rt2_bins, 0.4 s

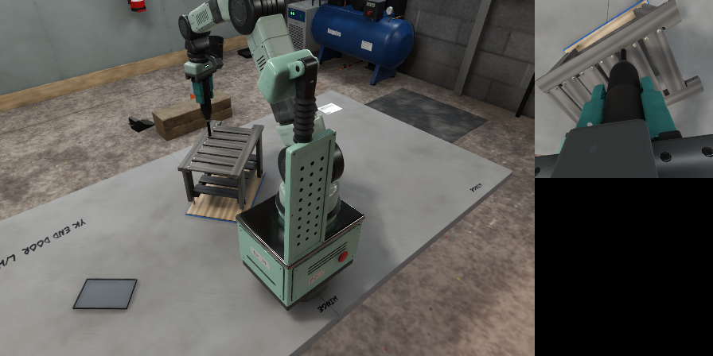R 521 -50 1115, -1 0 -100, 34 -94 0, 37. Camera -491 473 1644, 63 -48 -61, -62 -79 -2

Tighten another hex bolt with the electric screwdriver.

0 128 128 128 128 128 128 181
